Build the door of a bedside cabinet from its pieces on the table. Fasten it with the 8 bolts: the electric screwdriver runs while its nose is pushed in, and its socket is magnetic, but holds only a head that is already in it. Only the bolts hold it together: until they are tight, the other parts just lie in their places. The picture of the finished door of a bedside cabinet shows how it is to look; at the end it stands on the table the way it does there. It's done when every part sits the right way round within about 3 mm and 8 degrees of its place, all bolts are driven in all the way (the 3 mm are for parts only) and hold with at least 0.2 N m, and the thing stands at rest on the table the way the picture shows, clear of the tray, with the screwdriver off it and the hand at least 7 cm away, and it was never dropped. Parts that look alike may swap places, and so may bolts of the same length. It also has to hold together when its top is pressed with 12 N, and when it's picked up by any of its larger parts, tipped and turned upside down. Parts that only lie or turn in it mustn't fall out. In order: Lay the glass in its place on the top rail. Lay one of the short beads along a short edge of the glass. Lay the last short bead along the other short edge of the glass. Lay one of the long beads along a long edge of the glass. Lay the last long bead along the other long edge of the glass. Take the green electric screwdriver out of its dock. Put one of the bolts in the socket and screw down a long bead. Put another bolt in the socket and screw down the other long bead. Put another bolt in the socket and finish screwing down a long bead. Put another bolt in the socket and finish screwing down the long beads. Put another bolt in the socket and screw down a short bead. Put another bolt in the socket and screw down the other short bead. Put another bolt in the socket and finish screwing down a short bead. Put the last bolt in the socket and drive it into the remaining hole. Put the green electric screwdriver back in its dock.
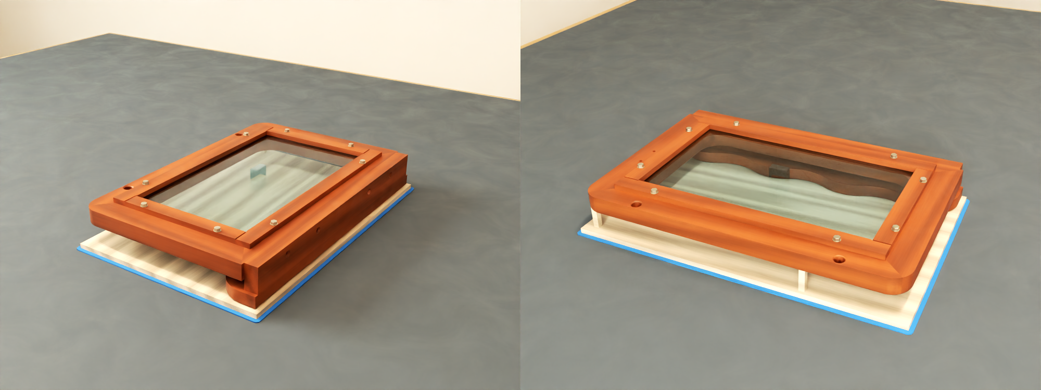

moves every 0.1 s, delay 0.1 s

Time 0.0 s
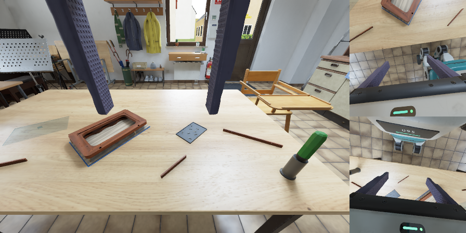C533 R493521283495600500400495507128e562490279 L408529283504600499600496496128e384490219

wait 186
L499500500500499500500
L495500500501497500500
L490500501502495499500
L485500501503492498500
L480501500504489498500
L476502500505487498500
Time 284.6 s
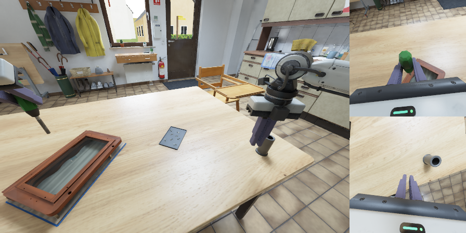C533 R578583333505600500598495480010e619526271 L387546336477571566594499533029e366537243

R496500502 L496499496500499500500 B500500579
R498500501 L497499497 B500500578
L500499499 B500500576
R502500499 L503499501 B500500573
R505500498 L505499504 B500500569
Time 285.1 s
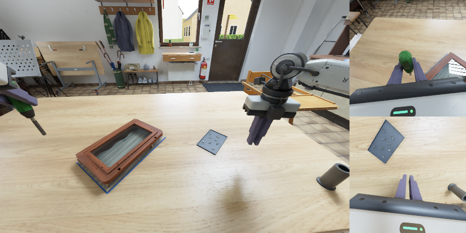C533 R577583334505600499598495481010e618526272 L386546335477571566594499534029e366537242

R507500496501501500500 L506499505500501501500 B500500565
R508500495501502500500 L508499506500502501500 B500500559
R509500494500503500500 L510499508500502500500 B500500553
R511500493500503500500 L512499511500503500500 B500500545
R513500492500503500500 L514499512500503500500 B500500537
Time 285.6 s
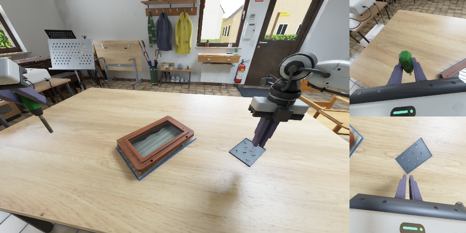C533 R582583331505600500597495477010e622526268 L391546340479571567595500530029e367536246

R514500491500503500500 L516499512500503500500e505494511 B500500529
R515500490500504500500 L517499513500504500500 B500500520
R516500489500504500500 L518498513501504500500 B500500511
R516499489500504501500 L520498513500504500500
R514500490500503501500 L518499512500503500500
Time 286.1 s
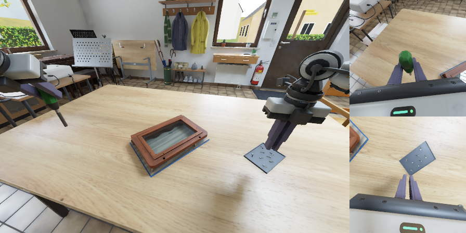C533 R591582325504600499595496470010e627528261 L400545347484571568597500524029e371532254

R510501493500502500500 L512499508500502500500
R505500495e503497495 L506500504
L502499501501501500500
R500500500
hold
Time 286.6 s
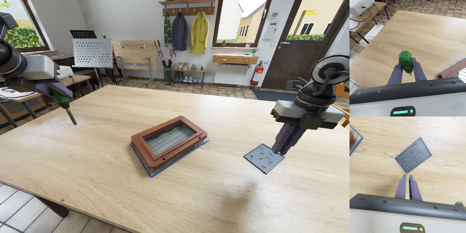C533 R593583322504600499595496468010e629529258 L404546350485571569598500521029e371532256

hold
hold
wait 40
R502503499
R503508499
R505516499
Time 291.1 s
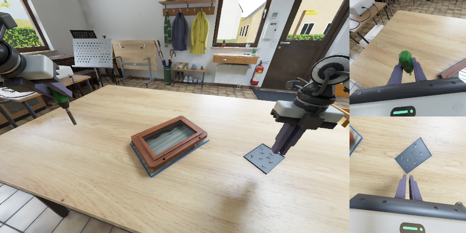C533 R594584322505600499595496468010e629529257 L404546350485571569598500521029e372532256

R508523498
R507522499
R504515499
R502508499
hold
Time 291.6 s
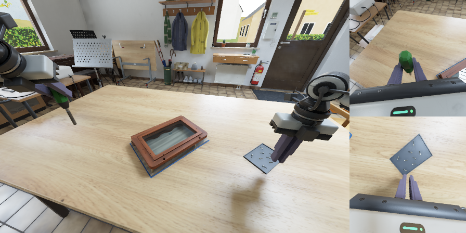C533 R597594322504600499595496468010e631533255 L404546350485571569598500521029e372532256

hold
hold
hold
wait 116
R501499501500497500500
R501499502500492500500
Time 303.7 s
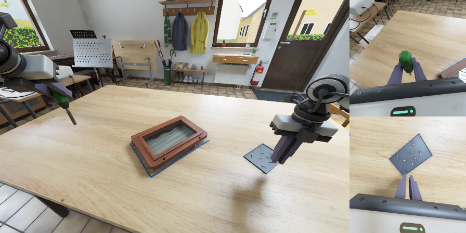C533 R597594322504600499595496469010e631533255 L404546350485571569598500521029e372532256

R501498504500482500500
R501498507500473500500
R502499509500465500500
R503500510500460500500e496497507
R503501510500457500500
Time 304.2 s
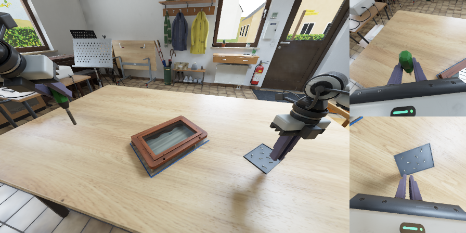C533 R597593327504600501599496517010e629533258 L404546350485571569598500521029e371532256

R502502511500456500500
R502505511500456500500
R502505511501456500500
R503506511501456500500
R503508511500456500500e495500508
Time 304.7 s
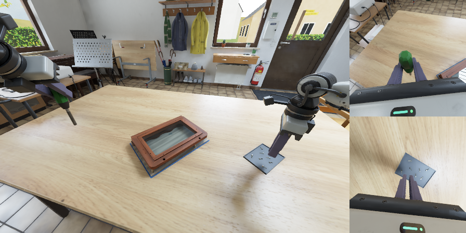C533 R595596334502600504553496585010e627534263 L404546350485571569598500521029e371532256

R502509510500461500500
R502510508501467500503
R501512505501478500500
R500513503500491499500
R500509500500498499496
